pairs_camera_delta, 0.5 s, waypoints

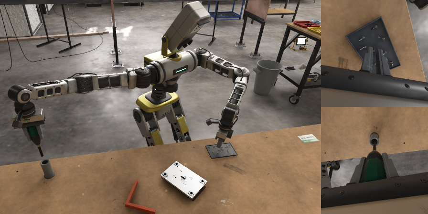R -527 126 1002, -2 83 56, -95 15 -26, 35. L 315 200 1272, -8 80 59, 48 -49 73, 10. Base. Camera 925, 2 -82 -57

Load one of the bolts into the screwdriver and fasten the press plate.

R: position x=+0 y=-1 z=+0 rotation rx=+0.0 ry=-0.1 rz=+0.1 grip=-10 | L: position x=-4 y=+25 z=+18 rotation rx=+0.0 ry=-0.4 rz=-0.3 | base forward=+0 left=+0 turn_left=+0.0
